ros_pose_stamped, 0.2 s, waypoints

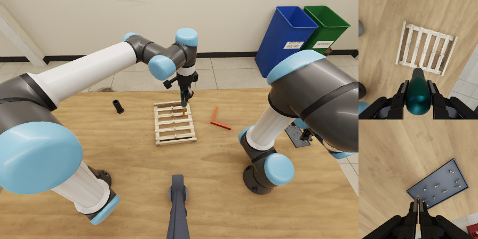R 259 -709 77, -9 -15 -98, 88 -48 0, 2. L 405 -45 288, -1 0 -100, 94 35 -1, 37. Camera -91 -2 850, 53 -2 -85, -3 -100 0
right_pose: {position: {x: 0.2588, y: -0.7092, z: 0.0773}, orientation: {x: 0.857, y: 0.508, z: -0.077, w: 0.044}}
right_gripper: {position: 0.0020}
left_pose: {position: {x: 0.4049, y: -0.0450, z: 0.2882}, orientation: {x: -0.571, y: -0.821, z: 0.002, w: 0.002}}
left_gripper: {position: 0.0371}

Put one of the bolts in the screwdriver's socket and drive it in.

right_pose: {position: {x: 0.2845, y: -0.6221, z: 0.0868}, orientation: {x: 0.799, y: 0.600, z: 0.023, w: -0.019}}
right_gripper: {position: 0.0000}
left_pose: {position: {x: 0.4050, y: -0.0452, z: 0.2893}, orientation: {x: -0.571, y: -0.821, z: 0.002, w: 0.002}}
left_gripper: {position: 0.0273}
